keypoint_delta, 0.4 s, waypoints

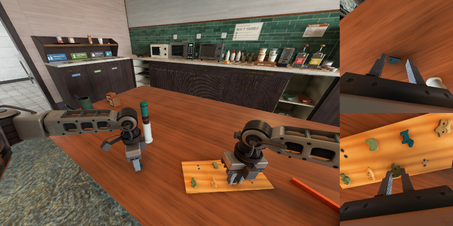R 226 414 239, 0 100 0, 100 0 5, 22. L -134 418 317, 0 100 1, -28 0 96, 51. Base. Head 22 31. Camera 445, 0 51 86, 100 0 0

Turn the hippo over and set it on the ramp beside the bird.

R500505500522501502478501498 B500500500
